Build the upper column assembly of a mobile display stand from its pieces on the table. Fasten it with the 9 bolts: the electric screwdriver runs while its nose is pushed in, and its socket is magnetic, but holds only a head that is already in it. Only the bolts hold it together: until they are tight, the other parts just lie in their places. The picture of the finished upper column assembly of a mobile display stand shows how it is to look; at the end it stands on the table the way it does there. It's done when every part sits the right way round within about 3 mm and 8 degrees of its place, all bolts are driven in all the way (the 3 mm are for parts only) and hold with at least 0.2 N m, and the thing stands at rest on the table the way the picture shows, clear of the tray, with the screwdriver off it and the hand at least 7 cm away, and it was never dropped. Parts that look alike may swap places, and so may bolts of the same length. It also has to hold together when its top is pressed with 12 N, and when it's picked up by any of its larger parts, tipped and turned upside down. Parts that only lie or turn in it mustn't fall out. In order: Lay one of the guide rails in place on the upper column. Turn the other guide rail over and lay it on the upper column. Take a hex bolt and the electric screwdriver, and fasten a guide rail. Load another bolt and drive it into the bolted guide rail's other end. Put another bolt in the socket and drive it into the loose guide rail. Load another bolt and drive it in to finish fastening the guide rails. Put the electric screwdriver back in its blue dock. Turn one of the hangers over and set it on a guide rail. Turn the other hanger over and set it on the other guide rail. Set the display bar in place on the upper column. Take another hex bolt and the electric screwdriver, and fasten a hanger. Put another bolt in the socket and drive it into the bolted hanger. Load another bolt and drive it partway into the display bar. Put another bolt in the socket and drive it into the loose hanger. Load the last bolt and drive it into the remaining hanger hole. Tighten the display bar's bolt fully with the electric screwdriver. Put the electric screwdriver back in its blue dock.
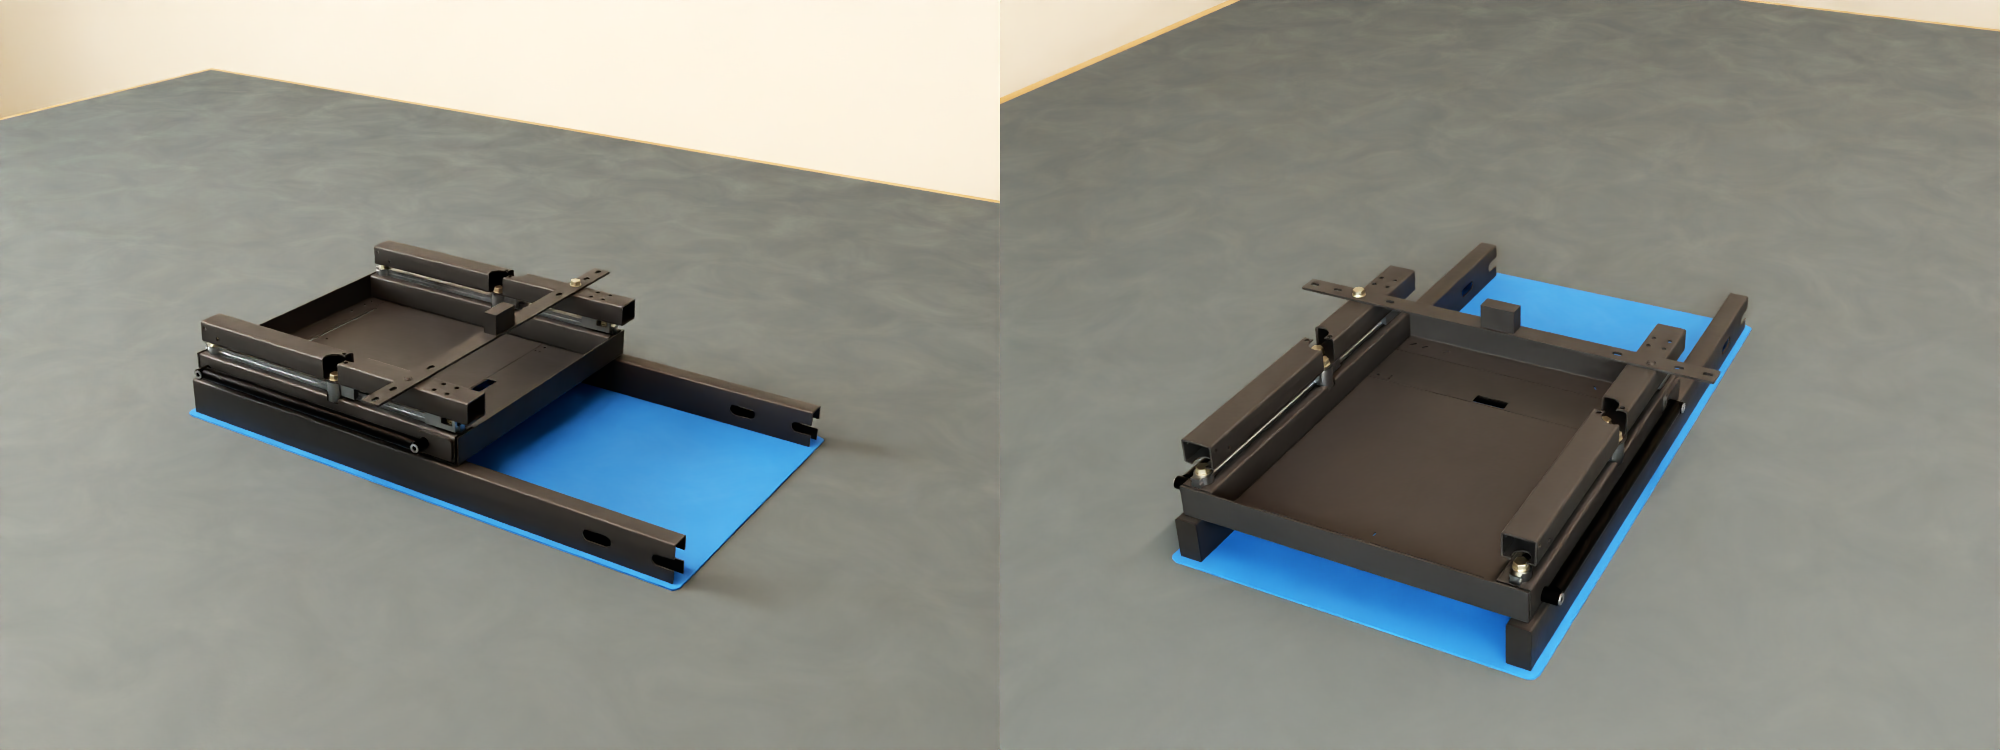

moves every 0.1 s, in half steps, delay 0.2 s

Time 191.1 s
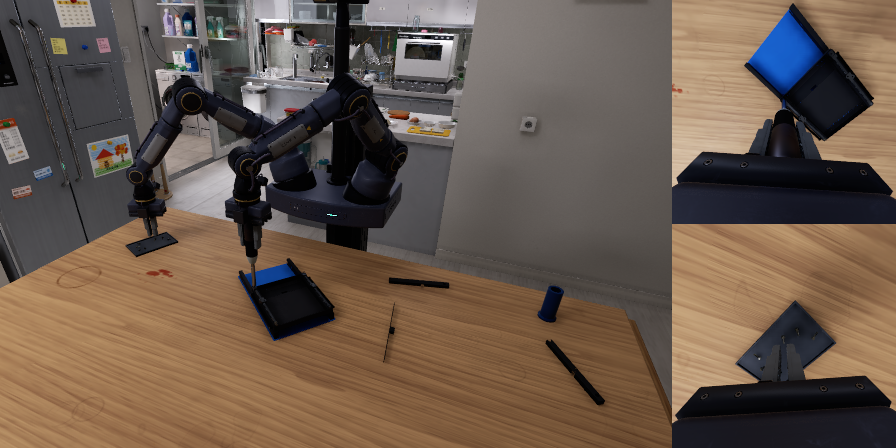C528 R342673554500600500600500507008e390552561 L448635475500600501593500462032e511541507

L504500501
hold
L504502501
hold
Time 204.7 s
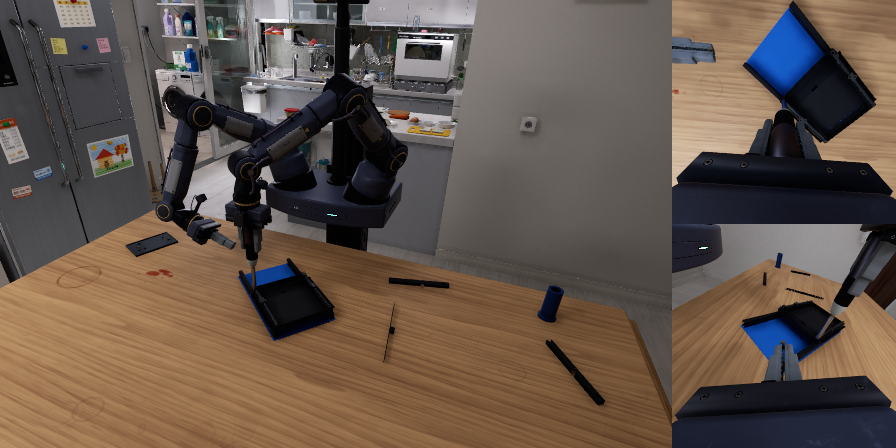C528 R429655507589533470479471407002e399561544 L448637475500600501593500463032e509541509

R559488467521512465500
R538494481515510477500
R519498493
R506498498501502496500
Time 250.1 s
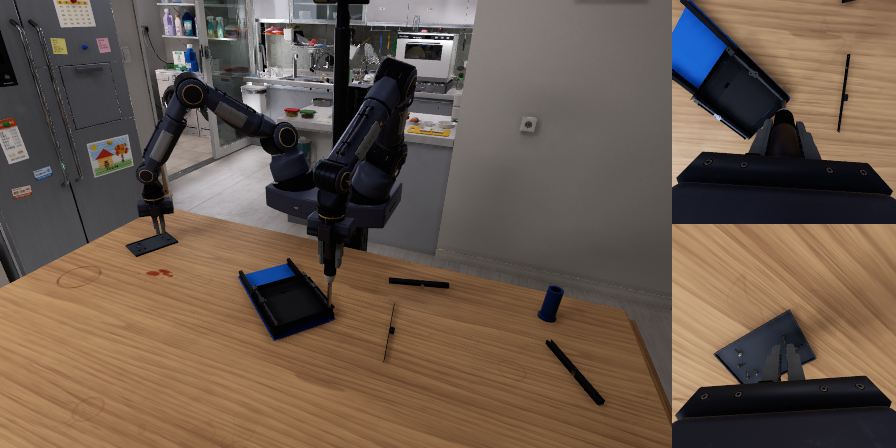C528 R348673558500600500594500535008e390549566 L501636457500600500593500463032e540531508

hold
L503506503
hold
hold
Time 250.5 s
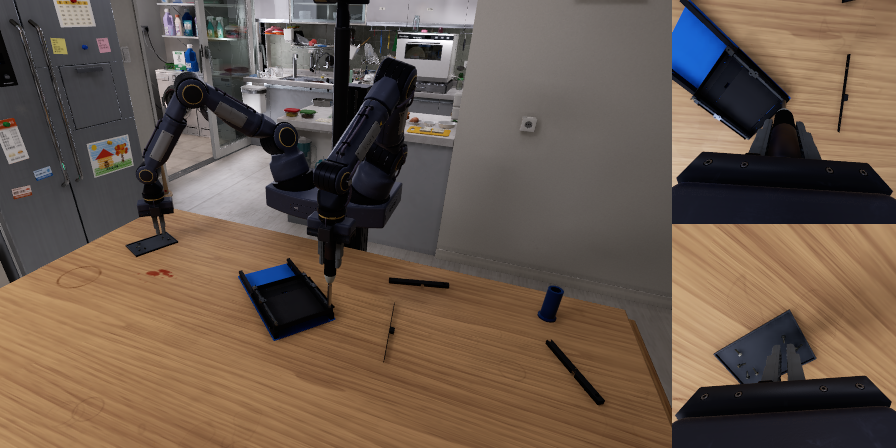C528 R348673558500600500594500535008e390548566 L501637457500600500593500463032e540531508

hold
L503506503
hold
hold
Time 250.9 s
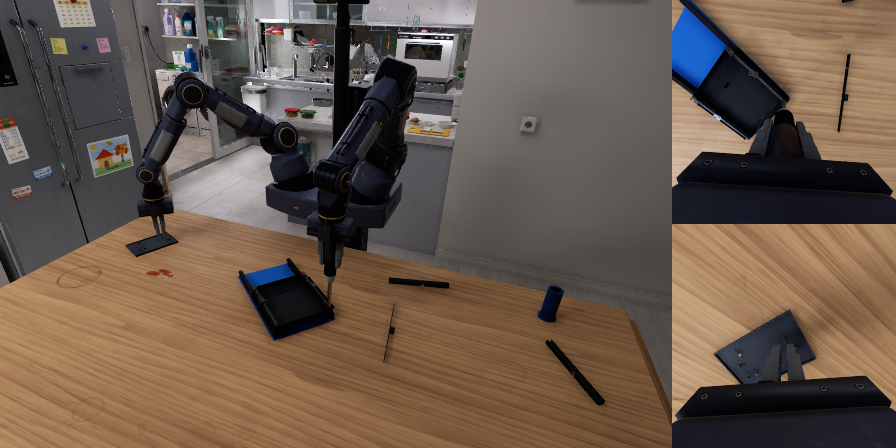C528 R348673558500600500594500535008e390549566 L501637457500600500593500463032e540531508

L503506503
hold
hold
L503506503
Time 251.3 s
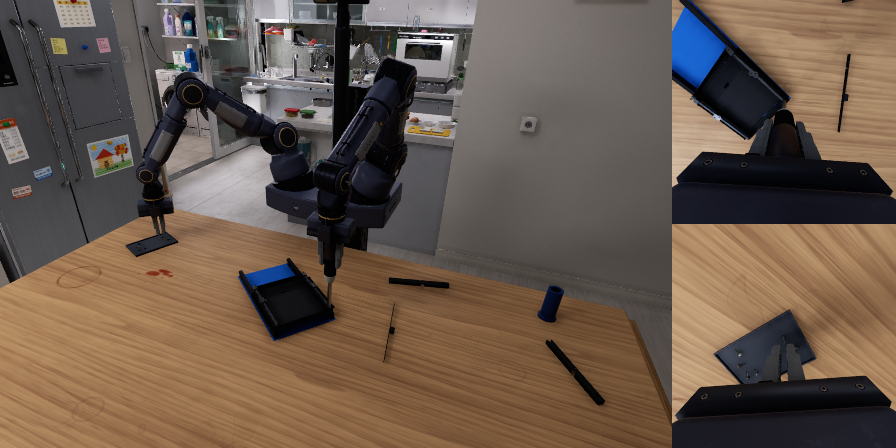C528 R348673558500600500594500535008e390549566 L501637457500600500593500463032e540531508

hold
hold
L503506503
hold
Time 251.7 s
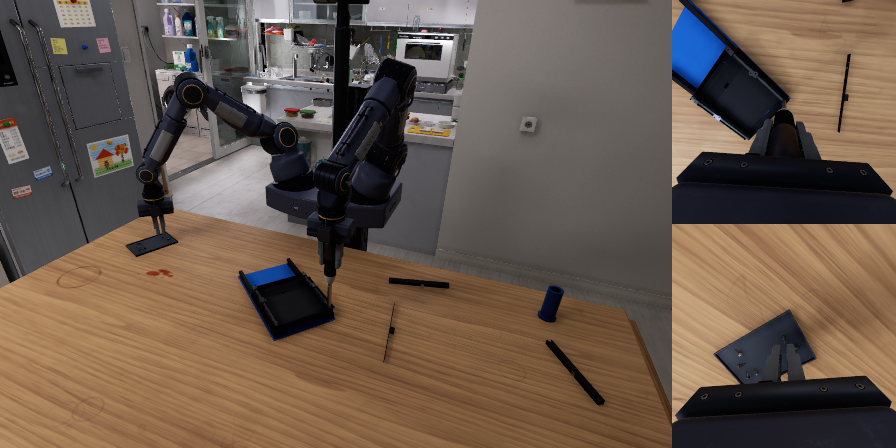C528 R348673558500600500594500535008e390549566 L501637457500600500593500463032e540531508

hold
L503508503
hold
L503506503
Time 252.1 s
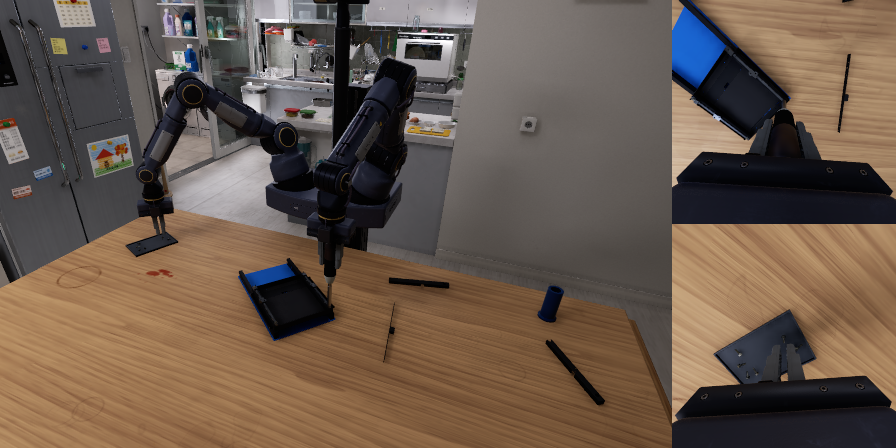C528 R348673558500600500594500535008e390548566 L501637457500600500593500463032e540531507

hold
L503506503
hold
hold
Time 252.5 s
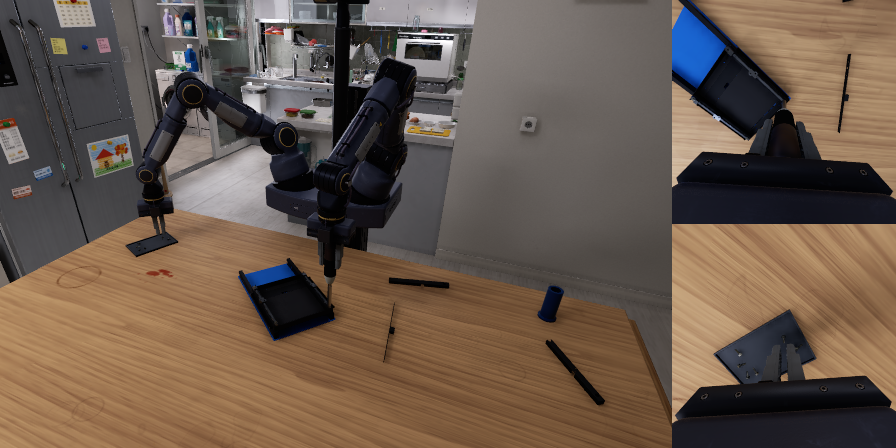C528 R348673558500600500594500535008e390549566 L501637457500600500593500463032e540531507

hold
hold
L503508503
hold
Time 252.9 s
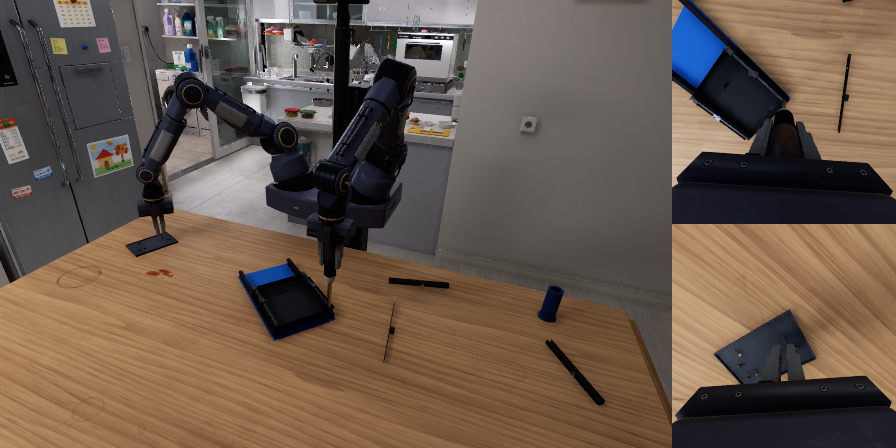C528 R348673558500600500594500535008e390549566 L501637457500600500593500463032e540531507

L503506503
L503506503
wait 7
R502500499
R502506499
R502512501
R502520501e495516489
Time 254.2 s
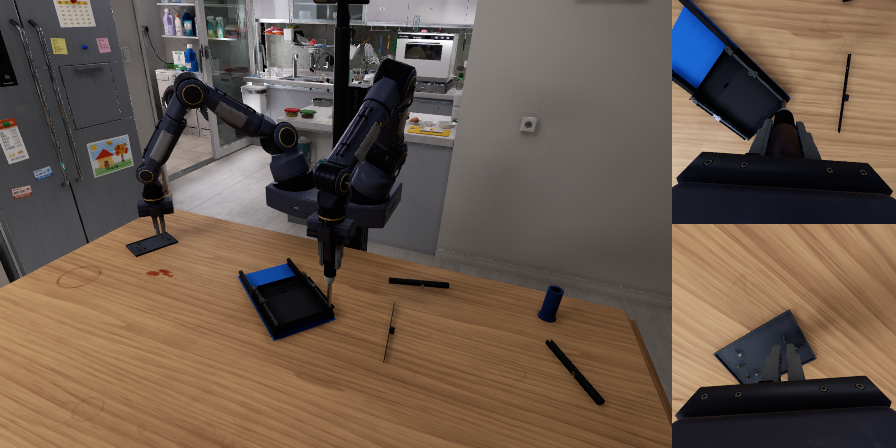C528 R348674557500600500594500535008e390549566 L501637457500600500593500463032e540531507

R502520501
R504518501
R502512501
R502508501
